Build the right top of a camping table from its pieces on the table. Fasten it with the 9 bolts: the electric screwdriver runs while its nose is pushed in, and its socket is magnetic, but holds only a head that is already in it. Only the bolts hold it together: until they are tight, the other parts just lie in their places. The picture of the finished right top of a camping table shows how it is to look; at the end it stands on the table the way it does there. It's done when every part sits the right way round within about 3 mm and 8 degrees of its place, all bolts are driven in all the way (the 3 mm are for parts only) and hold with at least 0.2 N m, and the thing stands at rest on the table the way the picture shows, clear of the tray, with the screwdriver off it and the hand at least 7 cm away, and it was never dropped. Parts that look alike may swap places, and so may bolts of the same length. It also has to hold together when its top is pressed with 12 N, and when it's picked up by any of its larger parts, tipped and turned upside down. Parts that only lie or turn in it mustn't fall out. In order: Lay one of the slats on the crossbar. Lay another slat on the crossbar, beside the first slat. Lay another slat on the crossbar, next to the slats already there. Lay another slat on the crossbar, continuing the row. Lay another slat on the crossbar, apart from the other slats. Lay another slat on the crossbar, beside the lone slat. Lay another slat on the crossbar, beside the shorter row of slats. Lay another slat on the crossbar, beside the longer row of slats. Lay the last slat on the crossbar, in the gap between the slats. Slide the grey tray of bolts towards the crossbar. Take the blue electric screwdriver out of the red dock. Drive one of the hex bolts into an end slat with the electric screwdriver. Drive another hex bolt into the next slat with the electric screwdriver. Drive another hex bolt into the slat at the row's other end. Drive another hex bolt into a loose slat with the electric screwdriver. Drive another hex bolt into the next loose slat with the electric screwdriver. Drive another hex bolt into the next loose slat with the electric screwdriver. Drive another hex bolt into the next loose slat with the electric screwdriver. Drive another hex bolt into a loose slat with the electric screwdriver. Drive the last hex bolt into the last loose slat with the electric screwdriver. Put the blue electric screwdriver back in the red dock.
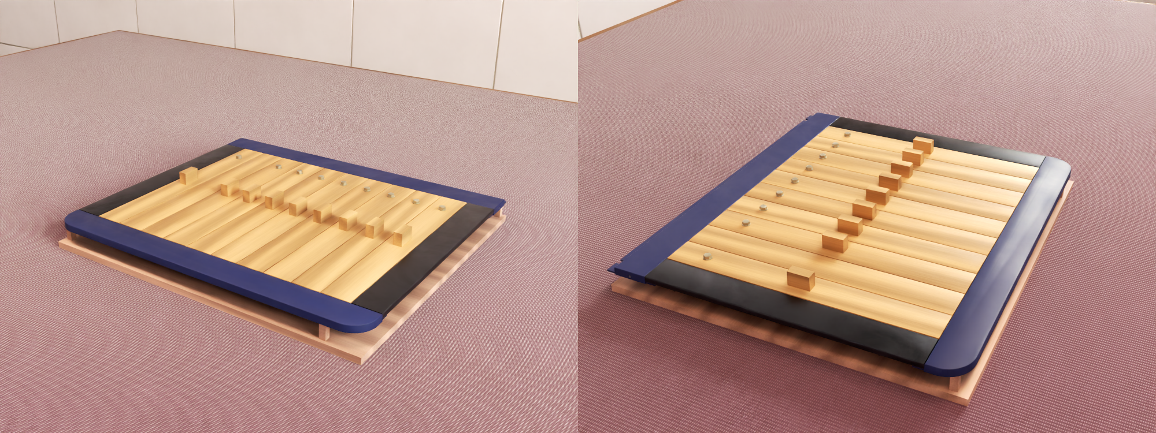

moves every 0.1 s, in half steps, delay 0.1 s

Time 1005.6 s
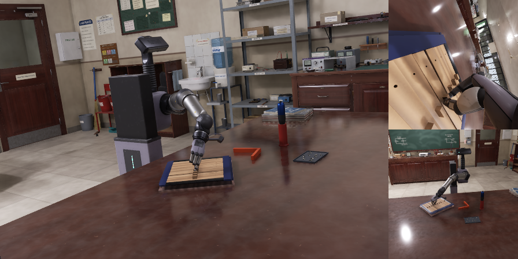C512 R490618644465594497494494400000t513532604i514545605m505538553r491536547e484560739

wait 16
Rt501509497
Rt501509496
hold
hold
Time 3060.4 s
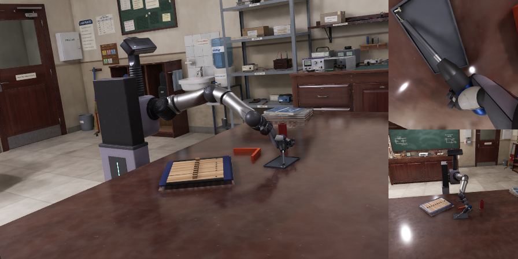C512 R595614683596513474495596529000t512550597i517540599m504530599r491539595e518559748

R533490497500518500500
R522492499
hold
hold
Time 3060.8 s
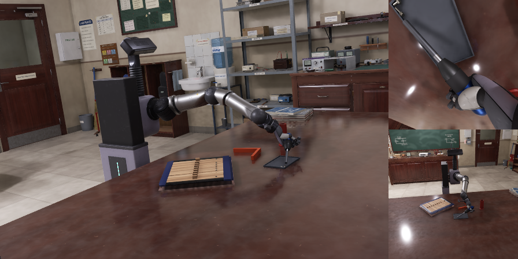C512 R601613681593513465498596529000t512550597i517540599m504530599r491539595e518562748

hold
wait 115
R497494502500502500500
R498480497501506497500
R498464489503510489500
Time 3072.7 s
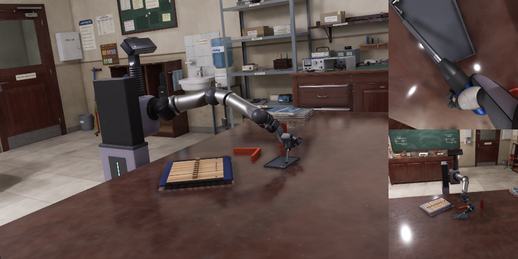C512 R601613681592512464499596530000t512550597i517540599m504530599r491539595e518562748

R497436479507518480500
R497414467509524472500e496478505
R496398461510528466500
R498390460511530463500
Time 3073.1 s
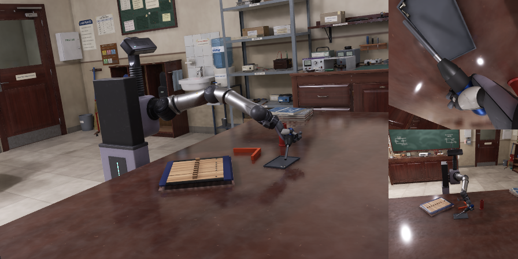C512 R601605678590505456510594532000t512550597i517540599m504530599r491539595e518560748

R497390458512532461500
R493390456512532461500
R485392453514532460500
R476396451515532461500
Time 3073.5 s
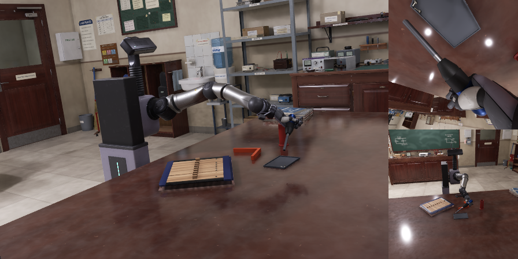C512 R601588671581491442535587535000t512550597i517540599m504530599r491539595e517555748

R471400450515532461500
R467400452516532463500
R464406454517530462500
R462412455517530462500
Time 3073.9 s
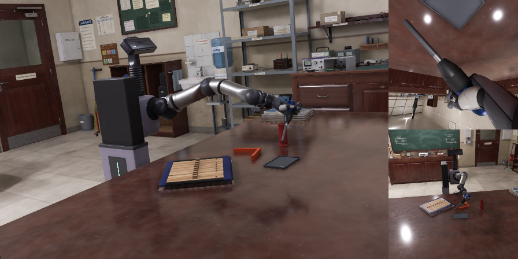C512 R597572662566481427559574533000t512550597i517540599m504530599r491539595e514550747

R457422453520530463500
R455438454521530465500
R460472459525530467500
R470510464530528471500
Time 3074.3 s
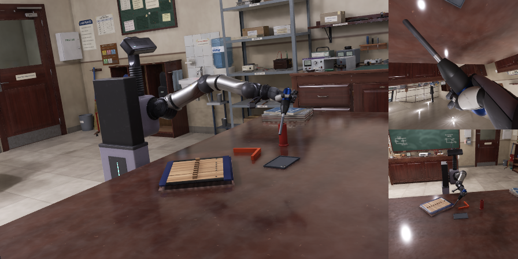C512 R591559654548478415577556529000t512550597i517540599m504530599r491539595e511546746

R482554473533524474500
R490580478535520473500
R482578478534518471500
R472560472532520468500
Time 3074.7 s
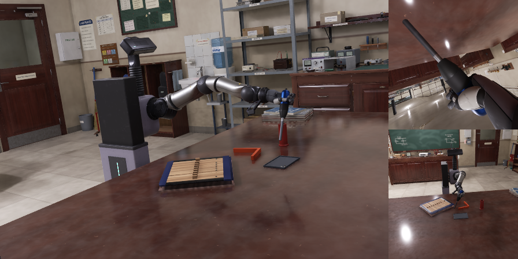C512 R587565649533487406589538526000t512550597i517540599m504530599r491539595e511549744

R459544466532522468500
R453540463532524468500
R454544464528522472500
R460550470522518478500
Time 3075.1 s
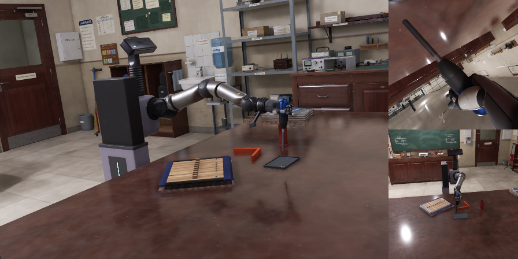C512 R582574643520499402597517520000t512550597i517540599m504530599r491539595e511552741

R471550482514512485500
R484546493
R493530500
hold
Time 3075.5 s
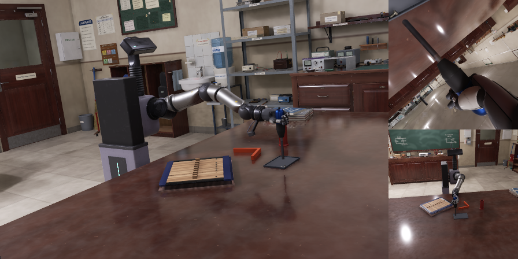C512 R577583639513507401599505513000t512550597i517540599m504530599r491539595e512556740

R498504504
hold
hold
hold
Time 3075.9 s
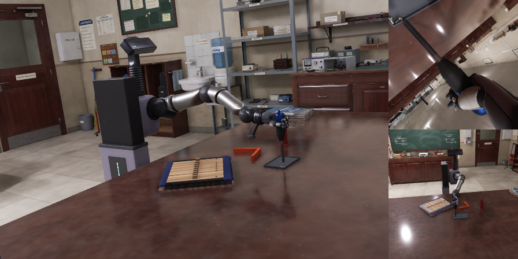C512 R576585639512507401599505513000t512550597i517540599m504530599r491539595e512558739

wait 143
R501496502
R507498496
R514504492501500497500
R517510493
R512512497
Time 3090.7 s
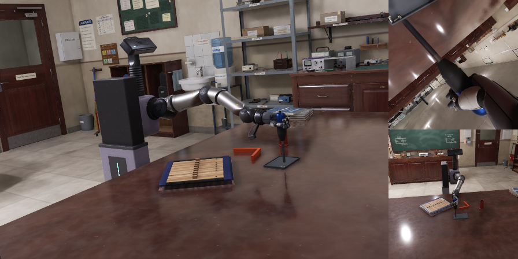C512 R577586638512507401599505513000t512550597i517540599m504530599r491539595e512560738

R505508501
hold
hold
hold
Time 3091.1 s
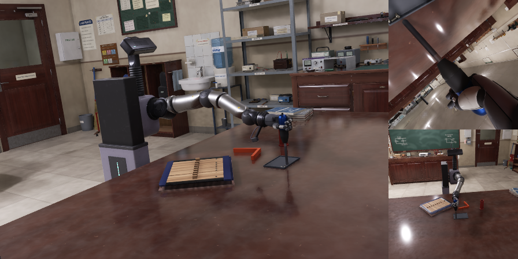C512 R579588637512507401599504513000t512550597i517540599m504530599r491539595e512563737

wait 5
R499498503
hold
R498500504
R498500504
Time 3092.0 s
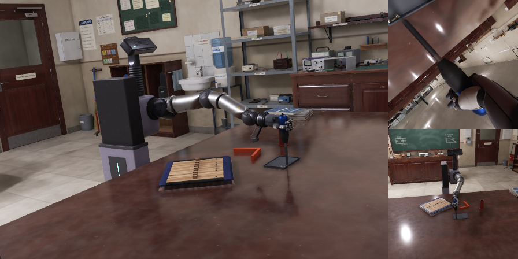C512 R579588637512507401599504513000t512550597i517540599m504530599r491539595e512564736

hold
R499500505
hold
R498500504
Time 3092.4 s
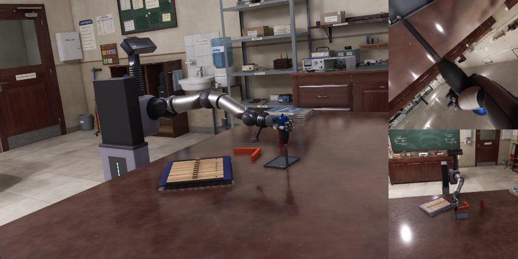C512 R579589637512507401599504513000t512550597i517540599m504530599r491539595e512564736

R498500504
R498500504
hold
R499500505
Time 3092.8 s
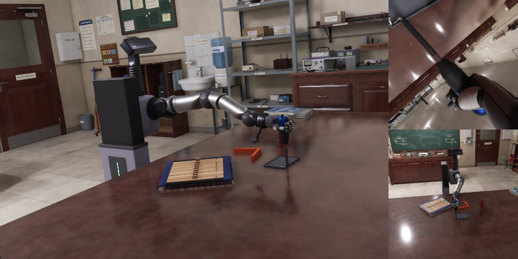C512 R579589637513507401599504513000t512550597i517540599m504530599r491539595e512564736

hold
R498496504
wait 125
R499496503
R498494504
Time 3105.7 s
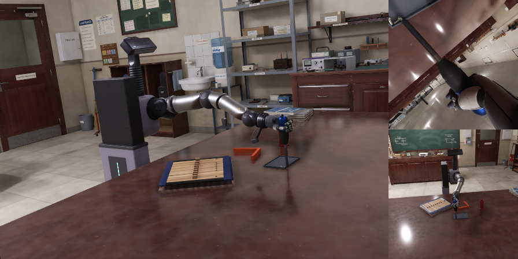C512 R579589637512507401599504513000t512550597i517540599m504530599r491539595e512564736

hold
hold
R497496506
R496496505
